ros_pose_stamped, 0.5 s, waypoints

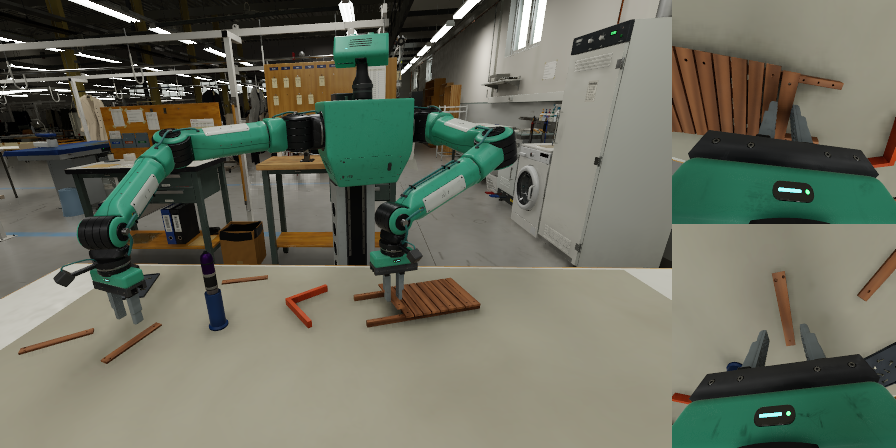R 524 -722 76, -1 0 -100, -57 -82 1, 46. L 575 -84 51, 5 0 -100, -2 -100 0, 20. Base. Camera 1267 -374 515, -92 19 -33, 22 98 -4
right_pose: {position: {x: 0.5244, y: -0.7224, z: 0.0756}, orientation: {x: 0.955, y: -0.298, z: -0.003, w: 0.002}}
right_gripper: {position: 0.0465}
left_pose: {position: {x: 0.5755, y: -0.0845, z: 0.0514}, orientation: {x: -1.000, y: 0.008, z: -0.023, w: 0.002}}
left_gripper: {position: 0.0198}
base: {forward: 0.0000, left: 0.0000, turn_left: 0.000}

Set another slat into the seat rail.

right_pose: {position: {x: 0.5245, y: -0.7224, z: 0.0756}, orientation: {x: 0.955, y: -0.297, z: -0.003, w: 0.002}}
left_pose: {position: {x: 0.5755, y: -0.0848, z: 0.0375}, orientation: {x: -1.000, y: 0.004, z: -0.023, w: -0.001}}
left_gripper: {position: 0.0155}
